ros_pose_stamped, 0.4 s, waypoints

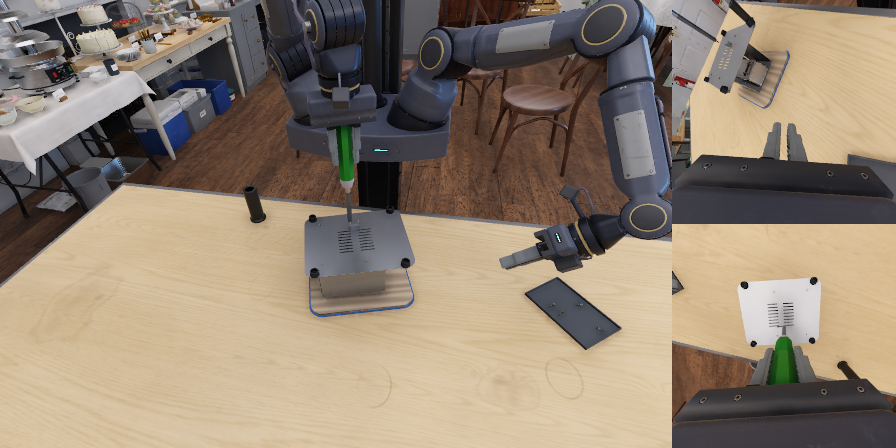R 454 41 320, 1 0 -100, 36 -93 0, 27. L 473 367 114, 0 -77 -64, -51 55 -66, 8. Camera 1000 199 657, -71 -25 -66, -26 96 -8
right_pose: {position: {x: 0.4539, y: 0.0408, z: 0.3200}, orientation: {x: 0.983, y: 0.182, z: 0.002, w: 0.001}}
right_gripper: {position: 0.0270}
left_pose: {position: {x: 0.4734, y: 0.3668, z: 0.1138}, orientation: {x: 0.240, y: -0.873, z: 0.409, w: 0.115}}
left_gripper: {position: 0.0085}

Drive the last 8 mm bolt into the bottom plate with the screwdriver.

right_pose: {position: {x: 0.4465, y: -0.0262, z: 0.3182}, orientation: {x: 0.983, y: 0.181, z: 0.001, w: 0.003}}
right_gripper: {position: 0.0000}
left_pose: {position: {x: 0.4700, y: 0.4051, z: 0.0999}, orientation: {x: 0.005, y: -0.947, z: 0.321, w: 0.007}}
left_gripper: {position: 0.0092}
